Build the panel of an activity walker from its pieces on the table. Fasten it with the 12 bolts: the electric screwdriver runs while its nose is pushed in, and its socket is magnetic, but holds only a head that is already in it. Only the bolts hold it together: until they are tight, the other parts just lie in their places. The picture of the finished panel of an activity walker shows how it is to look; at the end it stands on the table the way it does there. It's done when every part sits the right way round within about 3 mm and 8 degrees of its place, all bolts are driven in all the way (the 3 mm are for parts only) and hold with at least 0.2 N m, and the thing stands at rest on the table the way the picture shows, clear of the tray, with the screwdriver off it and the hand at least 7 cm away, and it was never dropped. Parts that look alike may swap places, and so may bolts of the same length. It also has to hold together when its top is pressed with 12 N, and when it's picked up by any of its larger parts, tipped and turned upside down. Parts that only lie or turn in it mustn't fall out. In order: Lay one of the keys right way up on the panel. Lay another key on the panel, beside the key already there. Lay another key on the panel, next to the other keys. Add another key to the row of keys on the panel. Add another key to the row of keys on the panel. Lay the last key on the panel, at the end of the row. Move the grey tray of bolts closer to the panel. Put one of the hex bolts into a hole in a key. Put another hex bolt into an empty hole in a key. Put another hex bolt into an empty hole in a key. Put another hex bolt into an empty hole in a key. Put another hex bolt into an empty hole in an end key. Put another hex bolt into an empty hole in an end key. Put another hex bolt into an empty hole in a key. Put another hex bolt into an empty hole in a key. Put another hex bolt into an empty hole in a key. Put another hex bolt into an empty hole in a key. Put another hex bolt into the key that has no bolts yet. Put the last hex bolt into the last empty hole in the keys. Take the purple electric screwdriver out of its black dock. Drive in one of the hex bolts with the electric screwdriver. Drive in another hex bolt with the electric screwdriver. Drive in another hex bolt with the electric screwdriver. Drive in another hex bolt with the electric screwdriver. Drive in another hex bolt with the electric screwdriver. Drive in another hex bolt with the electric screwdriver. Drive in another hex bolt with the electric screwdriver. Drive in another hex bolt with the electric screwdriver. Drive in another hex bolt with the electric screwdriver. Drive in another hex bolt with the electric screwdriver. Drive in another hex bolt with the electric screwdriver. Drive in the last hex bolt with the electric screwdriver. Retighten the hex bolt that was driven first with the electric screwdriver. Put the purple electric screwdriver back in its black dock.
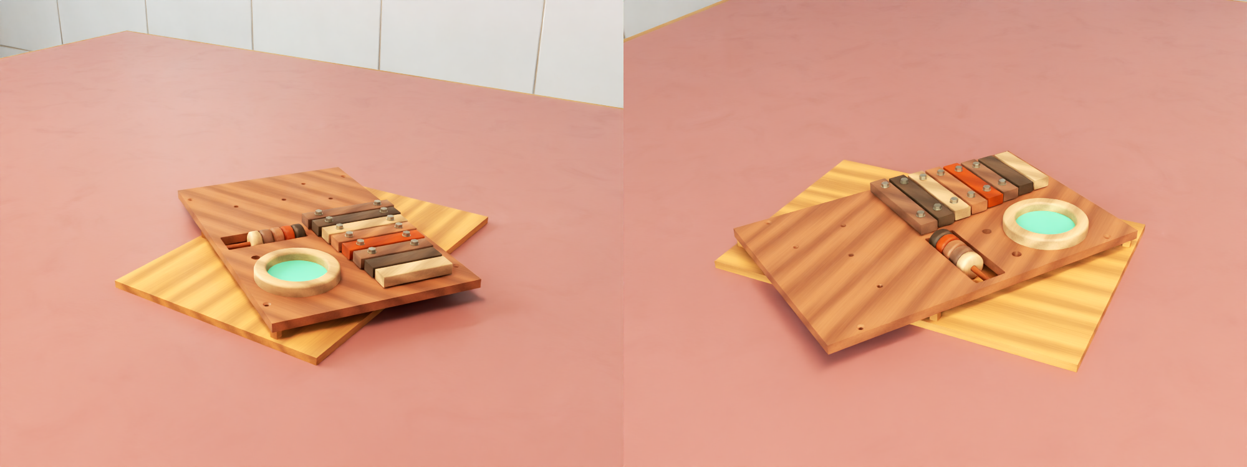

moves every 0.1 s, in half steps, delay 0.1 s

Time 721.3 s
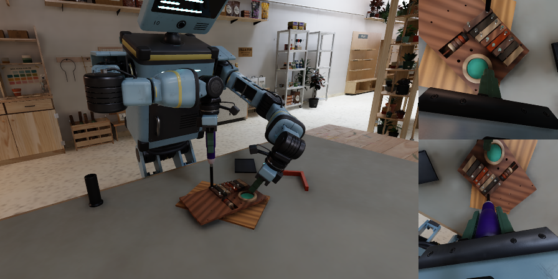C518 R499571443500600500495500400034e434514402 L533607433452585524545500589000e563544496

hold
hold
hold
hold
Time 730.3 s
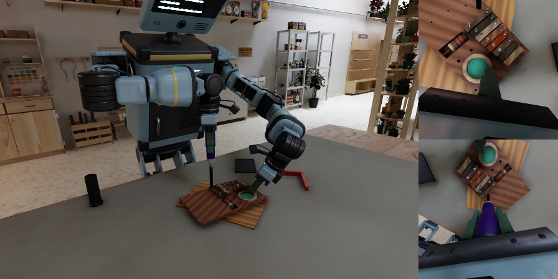C518 R499569438500600500495500400034e431512401 L533607433452585524545500589000e563544496

hold
hold
hold
hold
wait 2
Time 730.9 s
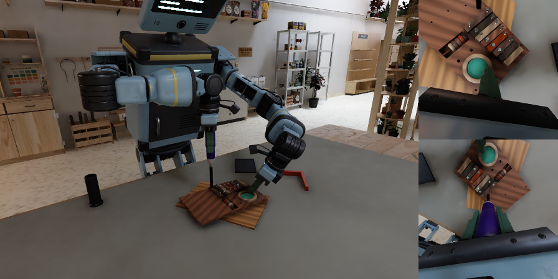C518 R499569438500600500495500400034e431512401 L533607433452585524545500589000e563544496

hold
hold
hold
hold
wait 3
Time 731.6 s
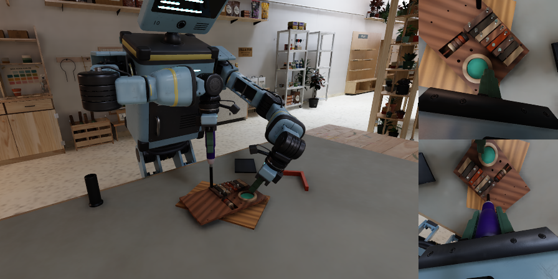C518 R499569438500600500495500400034e431512401 L533607433452585524545500589000e563544496

hold
hold
hold
hold
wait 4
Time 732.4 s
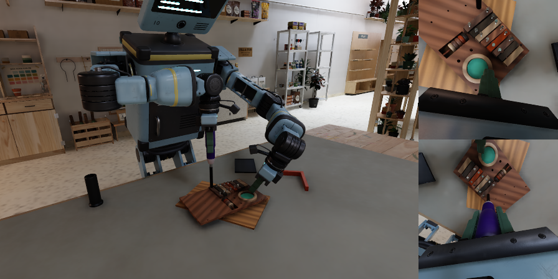C518 R499569438500600500495500400034e431512401 L533607433452585524545500589000e563544496

hold
hold
hold
hold
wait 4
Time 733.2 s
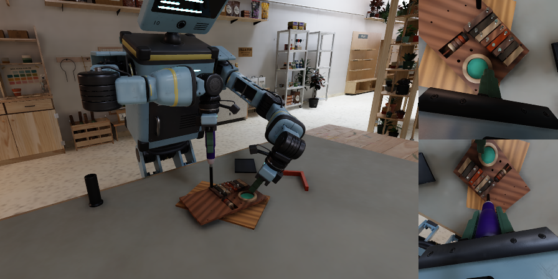C518 R499569438500600500495500400034e431512401 L533607433452585524545500589000e563544496

hold
hold
hold
hold
hold
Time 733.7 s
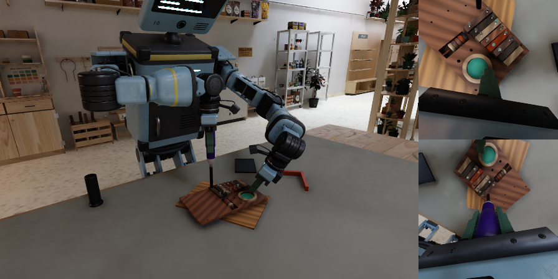C518 R499569438500600500495500400034e431512401 L533607433452585524545500589000e563544496

hold
hold
hold
hold
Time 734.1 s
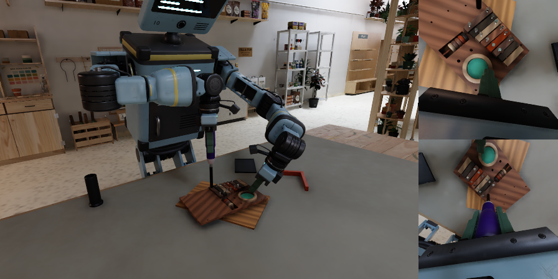C518 R499569438500600500495500400034e431512401 L533607433452585524545500589000e563544496

hold
hold
R502498496500494500500
R503498495500486500500
R507498492500476500500
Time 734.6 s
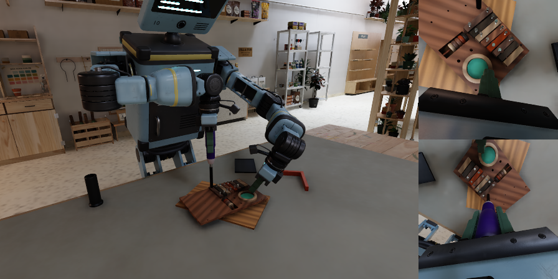C518 R499569437500600500498500400034e431512401 L533607433452585524545500589000e563544496

R507500489500466500500
R507500489500458500500
R506498488500454500500
R507498487500454500500
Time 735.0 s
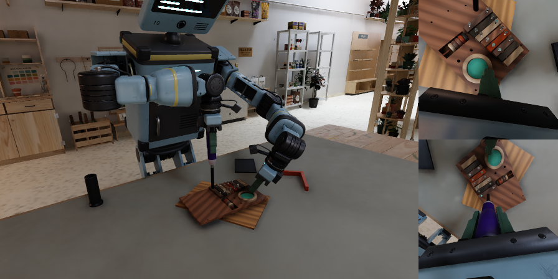C518 R500569435500600500526500403034e431512401 L533607433452585524545500589000e563544496

R507500487500454500500
R507500489500454500500
R507498489500454500500
R508498488500458500500
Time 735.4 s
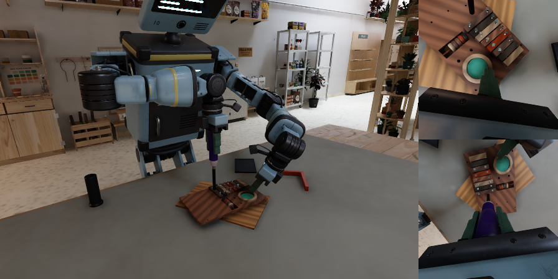C518 R501569433500600500558500418034e431512401 L533607433452585524545500589000e563544496

R508500491500462500500
R505500493501472502500
R503500495501482502500
R502498496500492500500
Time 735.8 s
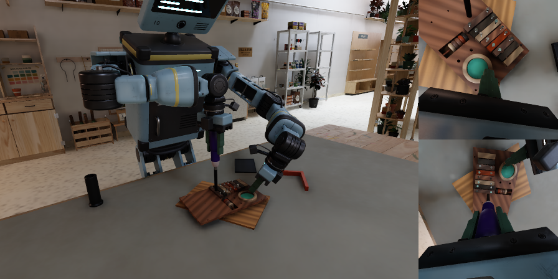C518 R502569432500600500575500434034e432512401 L533607433452585524545500589000e563544496

hold
R502500499
R502500499500500500500
hold
hold
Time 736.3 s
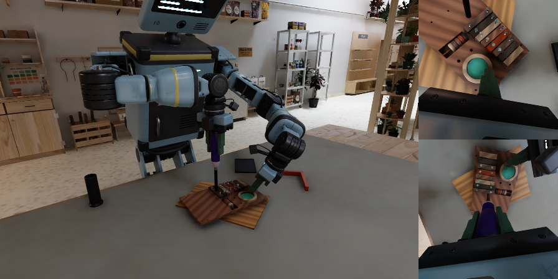C518 R503569431500600500578500437034e432512401 L533607433452585524545500589000e563544496

hold
hold
hold
hold
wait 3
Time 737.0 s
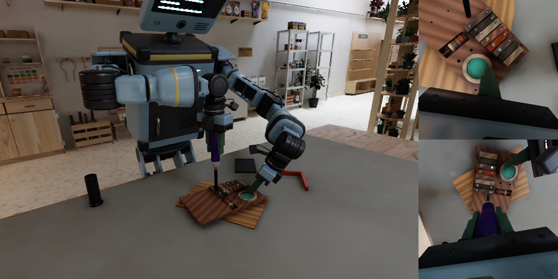C518 R503569431500600500578500437034e432512401 L533607433452585524545500589000e563544496

hold
hold
hold
hold
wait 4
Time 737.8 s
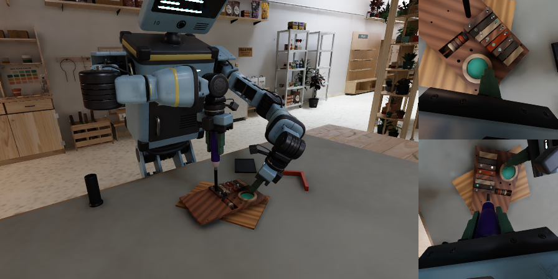C518 R503569431500600500578500437034e432512401 L533607433452585524545500589000e563544496

hold
hold
hold
hold
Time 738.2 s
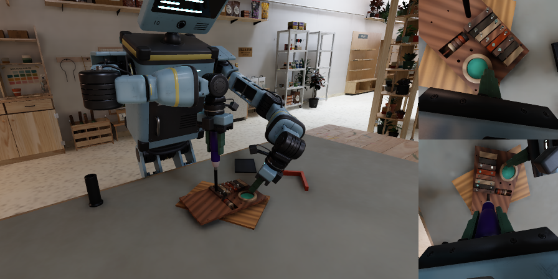C518 R503569431500600500578500437034e432512401 L533607433452585524545500589000e563544496

hold
hold
hold
hold
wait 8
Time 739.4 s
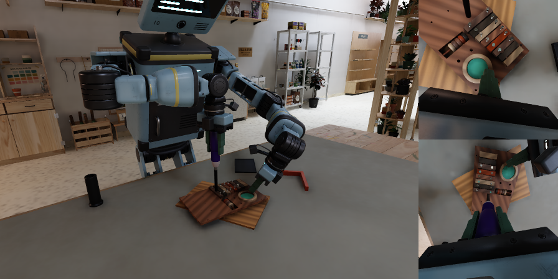C518 R503569431500600500578500437034e432512401 L533607433452585524545500589000e563544496

hold
hold
hold
hold
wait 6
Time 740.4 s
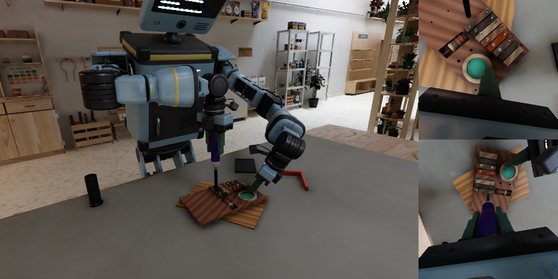C518 R503569431500600500578500437034e432512401 L533607433452585524545500589000e563544496

hold
hold
R506500498
R510500497
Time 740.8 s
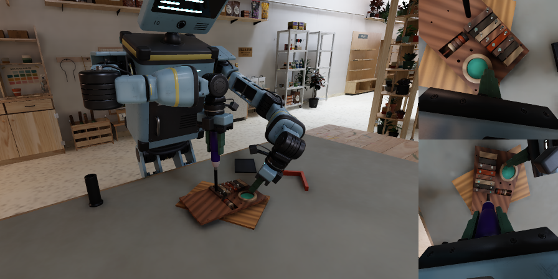C518 R503569431500600500578500437034e432512401 L533607433452585524545500589000e563544496

R516500498
R516500498
R513502497
hold
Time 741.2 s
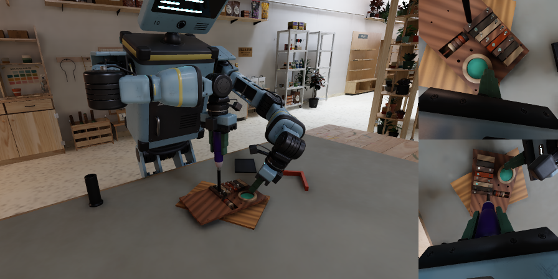C518 R506569431500600500578500437034e434512402 L533607433452585524545500589000e563544496

R502502499
R502504499
hold
hold
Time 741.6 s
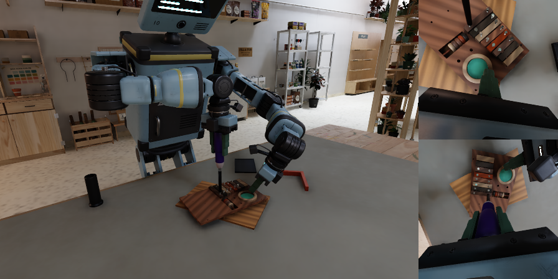C518 R506570431500600500578500437034e435512402 L533607433452585524545500589000e563544496

hold
hold
hold
hold
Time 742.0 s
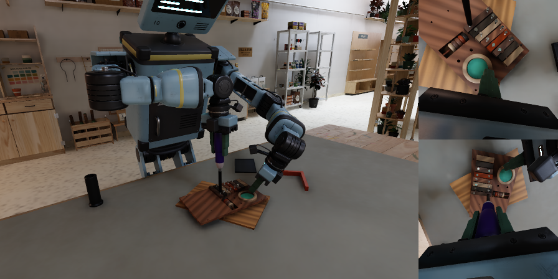C518 R506570431500600500578500437034e435512402 L533607433452585524545500589000e563544496

hold
hold
hold
hold
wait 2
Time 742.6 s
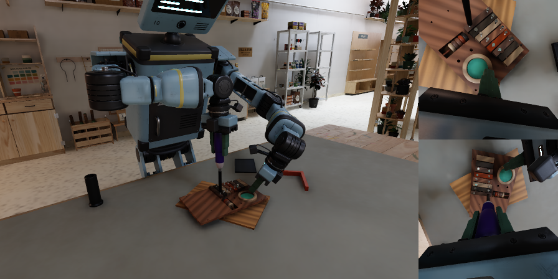C518 R506570431500600500578500437034e435512402 L533607433452585524545500589000e563544496

hold
hold
hold
hold
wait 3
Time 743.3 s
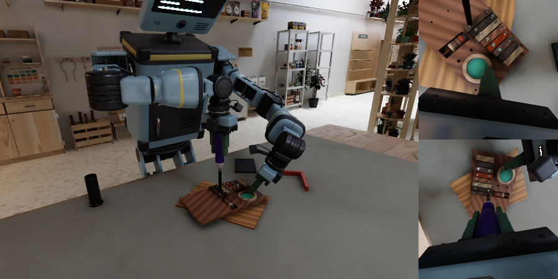C518 R506570431500600500578500437034e435512402 L533607433452585524545500589000e563544496

hold
hold
hold
hold
hold
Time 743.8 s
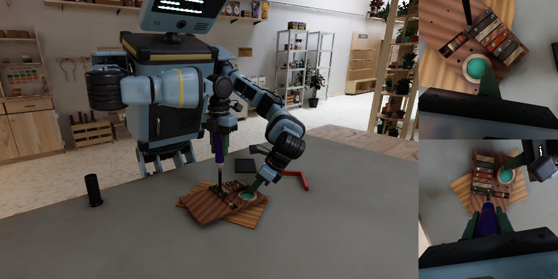C518 R506570431500600500578500437034e435512402 L533607433452585524545500589000e563544496

hold
hold
hold
hold
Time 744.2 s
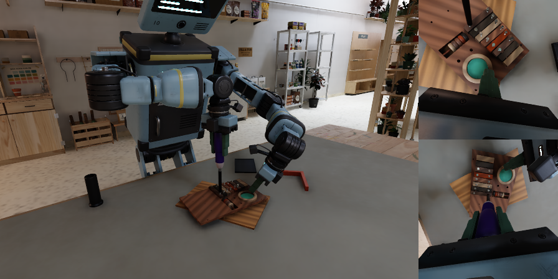C518 R506570431500600500578500437034e435512402 L533607433452585524545500589000e563544496

hold
hold
hold
hold
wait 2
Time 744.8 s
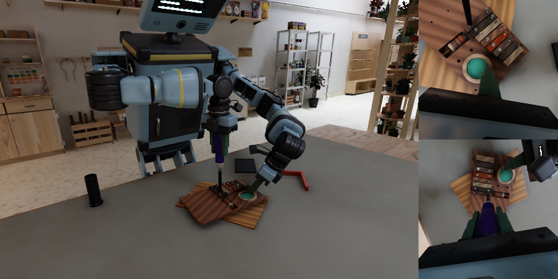C518 R506570431500600500578500437034e435512402 L533607433452585524545500589000e563544496

hold
hold
R502502499
hold
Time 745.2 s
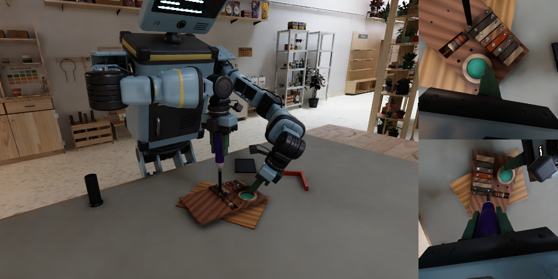C518 R506570431500600500578500437034e435512402 L533607433452585524545500589000e563544496

hold
hold
hold
hold
hold
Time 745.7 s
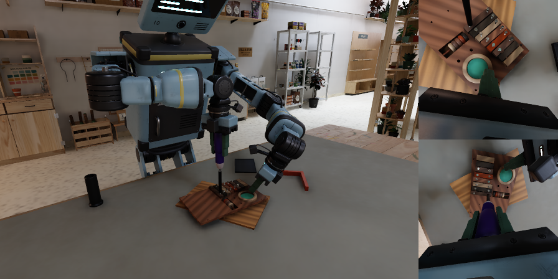C518 R506571431500600500578500437034e435513402 L533607433452585524545500589000e563544496

hold
hold
hold
hold
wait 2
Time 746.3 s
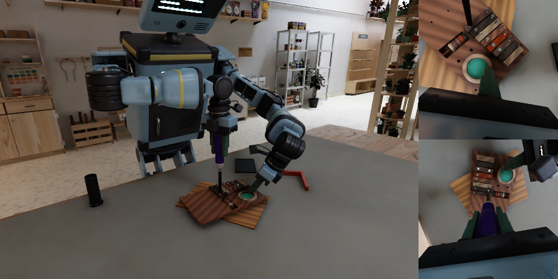C518 R506571431500600500578500437034e435513402 L533607433452585524545500589000e563544496

R502498499
hold
hold
hold
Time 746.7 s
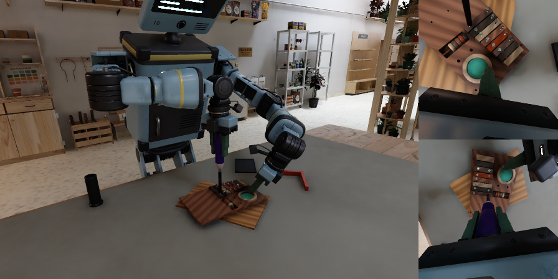C518 R506571431500600500578500437034e435513402 L533607433452585524545500589000e563544496

hold
hold
hold
hold
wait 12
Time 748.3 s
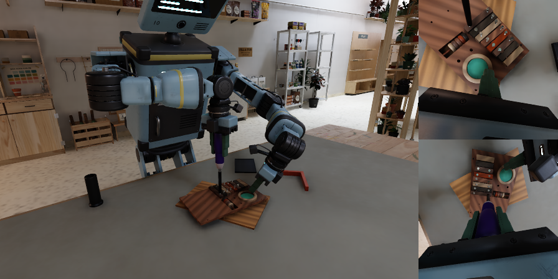C518 R506571431500600500578500437034e435513402 L533607433452585524545500589000e563544496

hold
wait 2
R500498497
hold
R499498496
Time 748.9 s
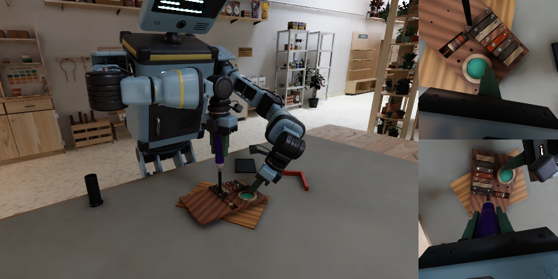C518 R506571431500600500578500437034e434513402 L533607433452585524545500589000e563544496

hold
hold
hold
hold
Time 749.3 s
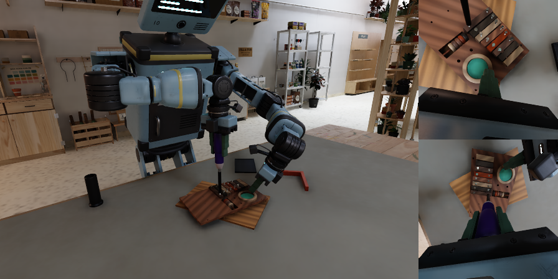C518 R506570430500600500578500437034e434513402 L533607433452585524545500589000e563544496

hold
R502502499
hold
hold
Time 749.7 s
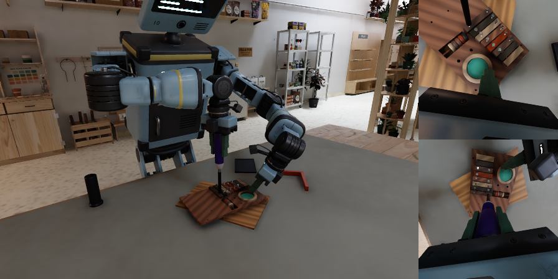C518 R506571430500600500578500437034e434513402 L533607433452585524545500589000e563544496

hold
hold
hold
hold
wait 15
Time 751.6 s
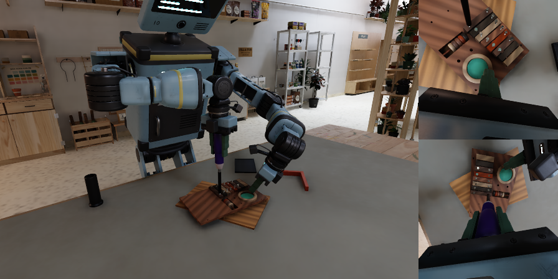C518 R506571430500600500578500437034e434513402 L533607433452585524545500589000e563544496

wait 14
R502502499
R502504499
R502508499
R502510499
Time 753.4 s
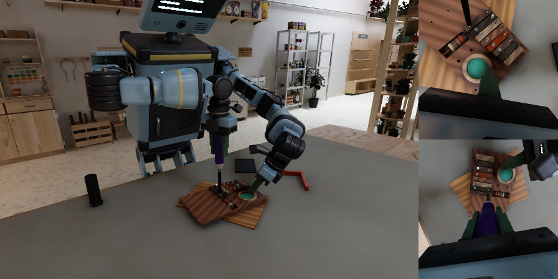C518 R506571431500600500578500437034e434513402 L533607433453585524545500589000e563544496

hold
R500508497
hold
hold
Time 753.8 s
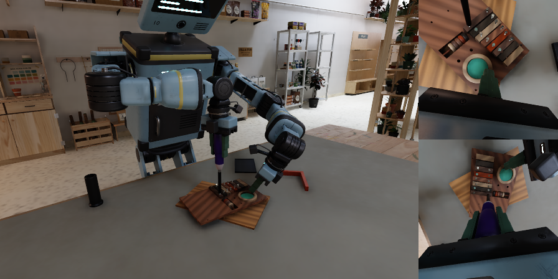C518 R506571430500600500578500437034e434513402 L533607433453585524545500589000e563544496

R502508499
hold
hold
hold
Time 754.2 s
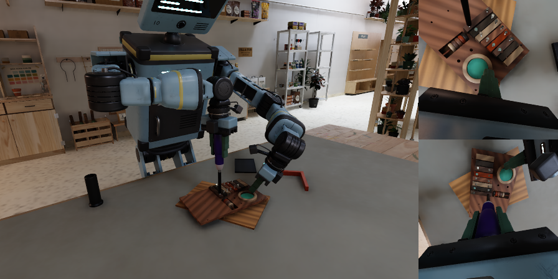C518 R506571430500600500578500437034e434513402 L533607433453585524545500589000e563544496

hold
hold
hold
hold
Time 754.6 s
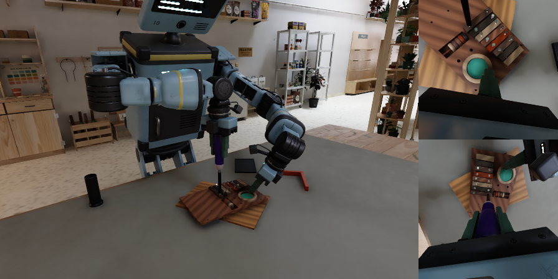C518 R506571430500600500578500437034e434513402 L533607433453585524545500589000e563544496

R502508499
hold
hold
hold
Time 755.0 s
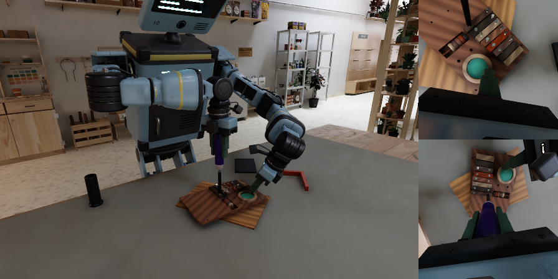C518 R506572431500600500578500437034e434513402 L533607433453585524545500589000e563544496

hold
R500508497
hold
R502508499
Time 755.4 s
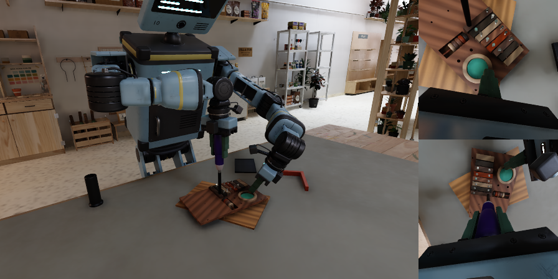C518 R506572430500600500578500437034e434513402 L533607433453585524545500589000e563544496

hold
hold
hold
R500508497
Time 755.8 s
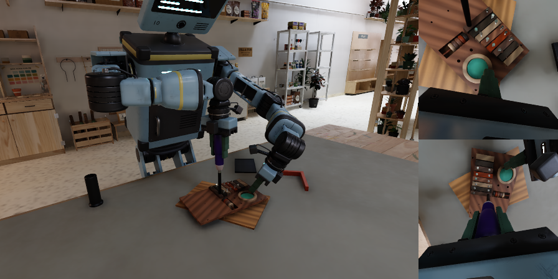C518 R506572431500600500578500437034e434513402 L533607433453585524545500589000e563544496

hold
hold
R502508499
hold
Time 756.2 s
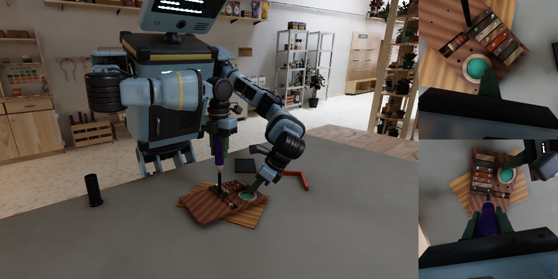C518 R506572430500600500578500437034e434513402 L533607433453585524545500589000e563544496

hold
hold
hold
hold
